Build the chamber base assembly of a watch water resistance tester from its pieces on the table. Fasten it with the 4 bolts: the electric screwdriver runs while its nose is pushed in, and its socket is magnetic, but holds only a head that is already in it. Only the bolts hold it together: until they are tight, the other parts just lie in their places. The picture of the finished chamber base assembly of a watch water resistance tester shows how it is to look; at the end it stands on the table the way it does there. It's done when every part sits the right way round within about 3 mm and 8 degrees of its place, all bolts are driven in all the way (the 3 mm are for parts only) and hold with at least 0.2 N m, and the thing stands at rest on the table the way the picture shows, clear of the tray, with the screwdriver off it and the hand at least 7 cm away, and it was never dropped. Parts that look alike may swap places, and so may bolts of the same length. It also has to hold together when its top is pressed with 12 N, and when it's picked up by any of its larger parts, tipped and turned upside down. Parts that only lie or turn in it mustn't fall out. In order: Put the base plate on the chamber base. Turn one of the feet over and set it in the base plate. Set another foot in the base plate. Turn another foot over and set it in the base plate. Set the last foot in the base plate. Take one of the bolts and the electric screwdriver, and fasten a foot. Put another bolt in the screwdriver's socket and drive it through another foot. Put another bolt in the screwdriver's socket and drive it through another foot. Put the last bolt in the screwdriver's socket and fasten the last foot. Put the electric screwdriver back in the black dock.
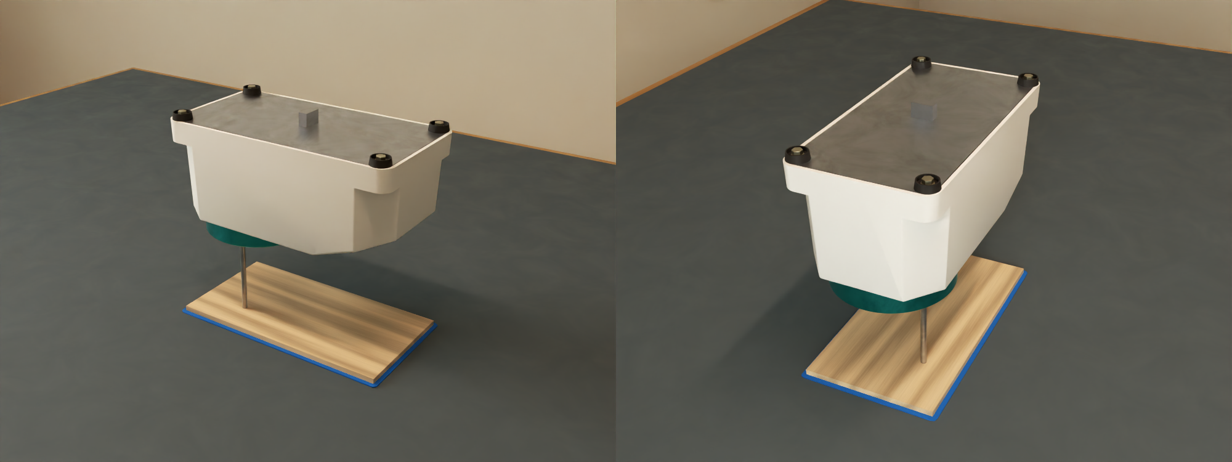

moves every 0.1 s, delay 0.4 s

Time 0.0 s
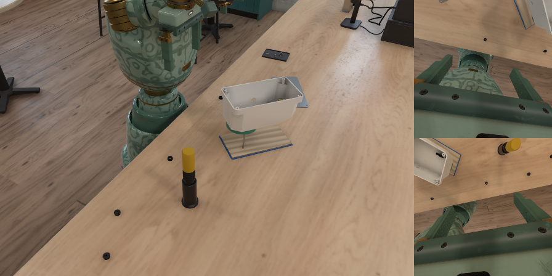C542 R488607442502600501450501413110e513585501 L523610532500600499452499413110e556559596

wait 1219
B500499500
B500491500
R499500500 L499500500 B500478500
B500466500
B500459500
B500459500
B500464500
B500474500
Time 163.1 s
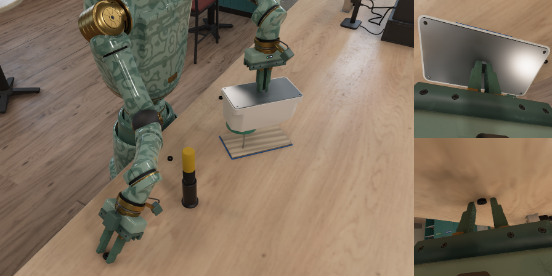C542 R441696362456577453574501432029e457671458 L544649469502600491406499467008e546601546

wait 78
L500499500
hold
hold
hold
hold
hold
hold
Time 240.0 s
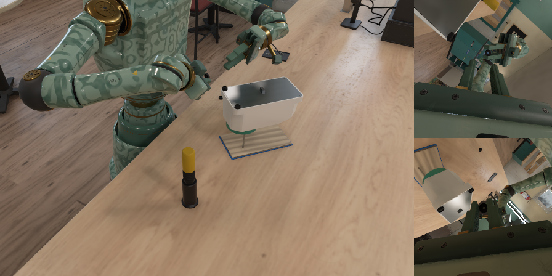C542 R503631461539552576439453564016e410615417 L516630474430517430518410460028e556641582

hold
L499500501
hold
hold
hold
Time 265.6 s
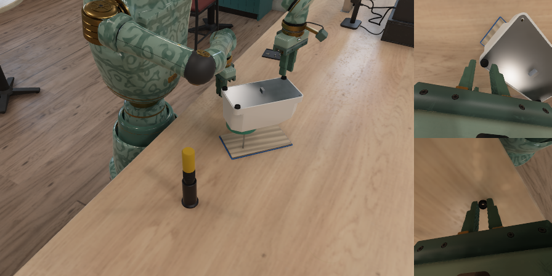C542 R517692530500600498446501584016e497624462 L565644490500600497428498430028e556596563

R520466480 L521516548496534499500
R520467478 L516516548496534499500
R520469477 L512516549497534499500e500525543
R522470476 L510517551498534499500
R523473475 L508517553499534500500
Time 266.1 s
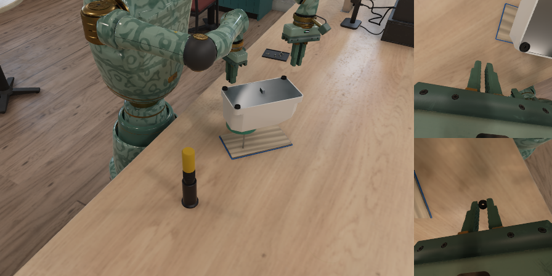C542 R526673523500600499446501584016e497610458 L577649508496599488404493474009e564607585

R522475474499500500500 L505516553499534501500
R523476471 L501517553499534501500
R523477469 L499519553499534502500
R523480469 L497519553499533502500
R523484469e499493501 L495518552499533503500
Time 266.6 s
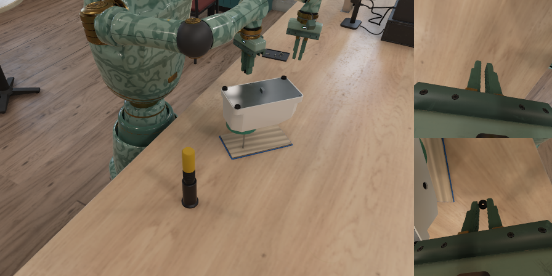C542 R538656511499600499446501584016e494599453 L584658535489598486407495537009e563619609

R524486469 L494518553499533504500
R524488469 L493518552500532505500
R524489467 L492519553500532505500
R524491466 L492520552499531506500
R525494465 L490520552499530507500
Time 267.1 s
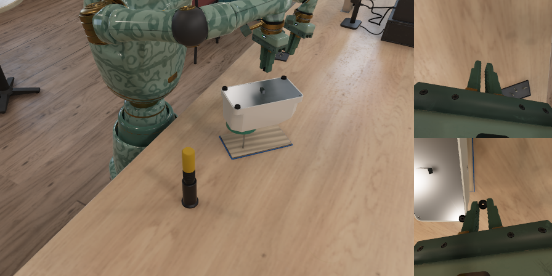C542 R551645494499600498446501584016e492591452 L583668564479598494447494585009e556625629

R525497466499500500500 L488520552500530508500
R520503472 L486519551500528508500
R514509478 L485518549500526509500
R508513486 L488515539500521508500e488501513
R503515493 L491514529501515506500
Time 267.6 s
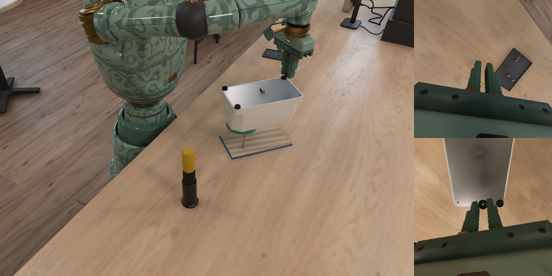C542 R564640476499600498446501584016e494589458 L578678593469595507504494600009e547626644

R501514498 L493512517501510504500
R500509500 L496509510501506502500
R500506501 L498507505500503501500
R499504500 L499505502
R499502500 L499503501500501500500
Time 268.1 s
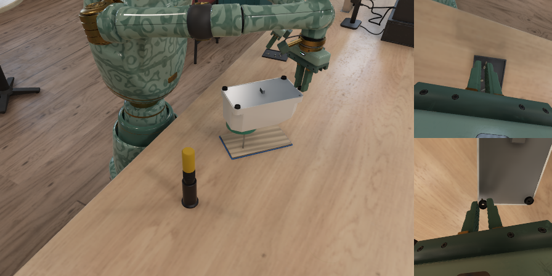C542 R571644466499600498446501584016e499594465 L572687615462590521544498590009e540626652

hold
hold
hold
hold
hold
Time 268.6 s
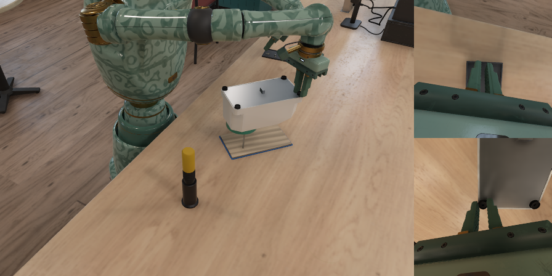C542 R571648465499600498446501584016e499596465 L570692619461589525552499585009e539627653

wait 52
L499501500
R500500500 L499505499
R500501500 L499509499
R500502500 L499510500
R499501500 L499508500
L499505500
R499500500 L499503499
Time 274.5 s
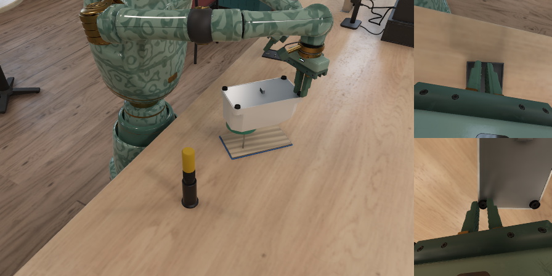C542 R571648466499600498445501584016e499596465 L570693619462589525552499585009e539627653

hold
hold
R500500500500500500514 L500501500500500500491
R500500500500500500512
hold
hold
